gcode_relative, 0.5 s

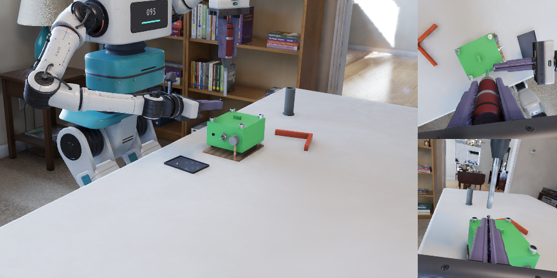R 431 -31 152, 29 95 -14, 96 -29 0, 2. L 442 -1 313, 0 0 -100, -29 -96 0, 34. Camera 1226 -1449 615, -47 81 -34, 86 51 3

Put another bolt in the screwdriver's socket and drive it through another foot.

T1 G91 G1 X3.0 Y10.1 Z-2.5 A0.2 B-0.1 C0.0 S0.0
T2 G91 G1 X0.0 Y0.0 Z0.0 A0.0 B0.0 C0.0 S0.0
